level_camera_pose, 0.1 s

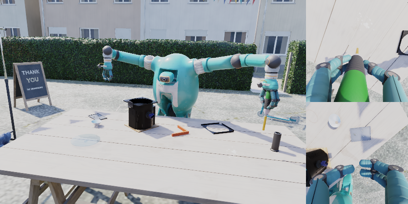R -350 287 1681, -1 100 0, -65 0 76, 10, tips 0 -14 129, 12 13 131, -12 13 131. L 631 300 1112, 2 100 -4, -28 4 96, 26, tips 0 21 144, 12 -21 146, -12 -22 146. Base. Camera 587, 1 26 97, 100 -3 0
R412572670499600500435500576010t500500500i500500500m500500500 L658575528502600496472504596026t500500500i500500500m500500500 B500500500

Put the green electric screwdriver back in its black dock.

R412572671499600500435500576010t500500501 L657575528502600496472504596011t500481492i500514495m500516494 B499524543
